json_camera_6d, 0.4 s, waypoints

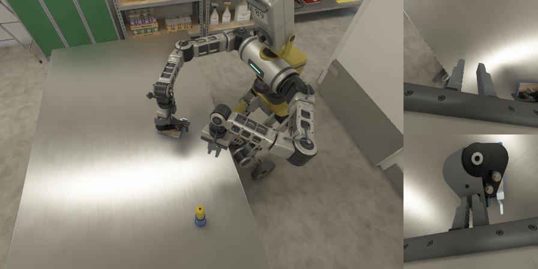R -163 -71 1103, 1 55 83, 28 -80 53, 7. L 49 74 923, -8 67 73, -88 -39 26, 23. Base. Camera 1743, 0 -55 -83
{"right": {"position": [-0.163, -0.071, 1.103], "rotation": [-0.961, -0.228, 0.158, 0.277, -0.802, 0.530], "gripper": 0.007}, "left": {"position": [0.049, 0.074, 0.923], "rotation": [-0.459, 0.629, -0.627, -0.885, -0.387, 0.260], "gripper": 0.023}, "base": [0.000, 0.000, 0.000]}

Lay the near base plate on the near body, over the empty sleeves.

{"right": {"position": [-0.163, -0.066, 1.110], "rotation": [-0.961, -0.228, 0.158, 0.277, -0.802, 0.530], "gripper": 0.000}, "left": {"position": [0.049, 0.074, 0.923], "rotation": [-0.459, 0.629, -0.628, -0.885, -0.387, 0.260], "gripper": 0.023}, "base": [0.000, 0.000, 0.000]}
